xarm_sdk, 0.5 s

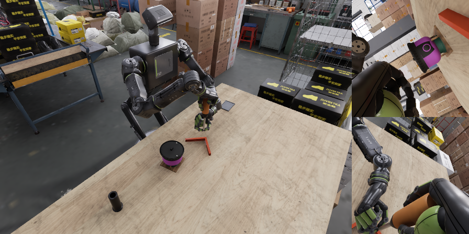R 535 -141 301, 0 4 -100, 27 96 3, 28, tips 15 24 124, 24 67 125, 6 67 125, -10 43 56, -21 41 51. L 539 -148 141, 70 -70 -14, 71 70 -2, 0, tips 18 -38 106, 20 -51 108, 7 -45 64, -10 -42 57, -22 -41 52. Base. Camera 950 -818 884, -52 57 -64, 74 67 -1
right.set_servo_cartesian([535.2, -141.3, 301.3, 178.1, -0.8, 164.1])
right.set_gripper_position(248)
right.move_thumb(15.3, 24.0, 124.2)
right.move_index(23.9, 67.0, 125.3)
right.move_middle(6.4, 67.0, 125.0)
right.move_ring(-9.7, 42.9, 55.9)
right.move_little(-21.5, 41.3, 51.1)
left.set_servo_cartesian([539.3, -147.6, 140.5, -172.0, 81.7, 142.7])
left.set_gripper_position(0)
left.move_thumb(18.5, -38.2, 106.0)
left.move_index(19.9, -50.8, 107.5)
left.move_middle(6.5, -44.6, 64.1)
left.move_ring(-10.0, -41.9, 57.3)
left.move_little(-21.8, -41.1, 52.0)
base.move(0.0, 0.0, 0.0)

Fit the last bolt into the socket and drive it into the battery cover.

right.set_servo_cartesian([537.6, -142.7, 302.7, 177.9, -0.9, 161.7])
right.set_gripper_position(116)
right.move_thumb(16.3, 45.0, 118.2)
right.move_index(22.0, 56.0, 122.3)
right.move_middle(6.0, 57.8, 121.9)
right.move_ring(-9.8, 43.1, 55.7)
right.move_little(-21.0, 40.6, 51.6)
left.set_servo_cartesian([539.1, -147.6, 140.9, -172.0, 81.7, 142.7])
left.move_thumb(17.6, -41.0, 104.6)
left.move_index(20.0, -47.6, 105.5)
left.move_middle(6.5, -44.7, 64.1)
left.move_ring(-10.0, -42.1, 57.1)
left.move_little(-21.5, -41.2, 52.0)
base.move(0.0, -0.2, 0.0)
